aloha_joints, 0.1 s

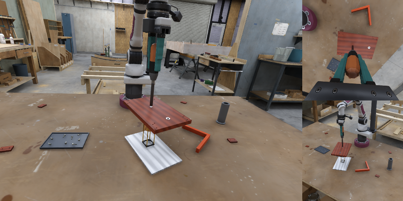R joints -5 19 78 -31 100 39, 405 38 315, -1 0 -100, 90 43 0, 29. Camera 910 -54 407, -91 16 -38, 15 99 7
[-0.093, 0.334, 1.362, -0.535, 1.743, 0.680, 0.36]

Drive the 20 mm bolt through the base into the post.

[-0.095, 0.331, 1.375, -0.531, 1.722, 0.693, 0.00]
